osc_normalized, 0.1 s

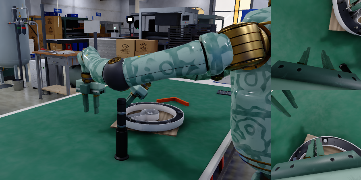R 603 176 79, 31 56 -77, 87 -49 0, 6. L 612 341 97, -1 1 -100, -93 -36 1, 38. Base. Camera -174 829 417, 71 -66 -25, -68 -73 1

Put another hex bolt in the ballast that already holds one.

[-0.001, 0.001, -0.014, 0.000, 0.000, 0.000, 1.00, 0.000, 0.000, 0.000, 0.000, 0.000, 0.000, 0.31, 0.000, 0.000, 0.000]
